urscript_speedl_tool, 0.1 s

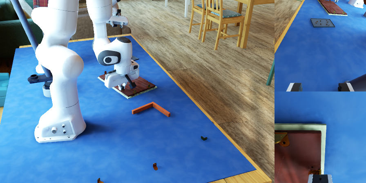R -97 716 1337, -9 99 12, -80 1 -60, 0. L -171 628 2209, 18 47 -86, -93 -21 -31, 50. Camera 758, -1 49 87, 100 2 0

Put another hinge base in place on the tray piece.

speedl(in_tool([0.000, 0.000, 0.000, 0.00, 0.00, 0.00]), a=5) # right
rq_move(255) # right
speedl(in_tool([-0.029, 0.202, -0.124, -0.05, 0.31, 0.43]), a=5) # left
rq_move(95) # left
